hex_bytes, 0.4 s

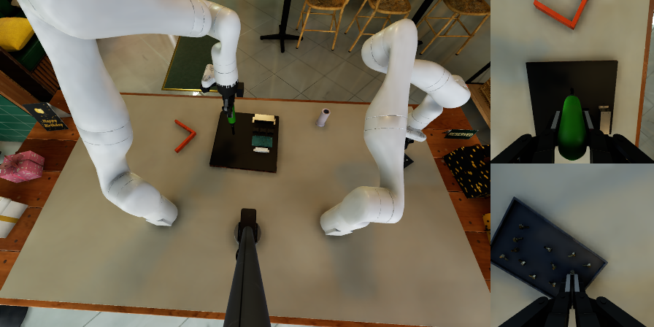R 664 777 492, 0 100 0, -91 0 41, 2. L -57 593 532, 2 100 0, 14 0 99, 32. Camera 805, 0 89 45, 100 0 0

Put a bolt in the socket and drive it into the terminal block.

80C80779C7FC7FC7EAFE983D8058007F97BB8A3BEE
